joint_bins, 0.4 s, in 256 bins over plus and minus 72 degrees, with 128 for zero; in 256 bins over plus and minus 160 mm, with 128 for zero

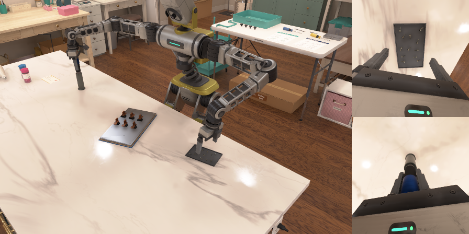R joints 82 88 -86 73 -89 86 -150, 353 -613 914, -1 0 -100, 71 71 0, 31. L joints 94 85 -116 104 -84 66 -77, 351 411 829, -1 -17 -98, -100 4 0, 109. Torso joints 391. Base. Camera 1246 1035 1683, -62 -56 -54, -67 74 0

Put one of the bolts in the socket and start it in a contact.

133 129 133 129 125 138 128 0 123 111 123 139 97 130 190 55 130 128 128 128
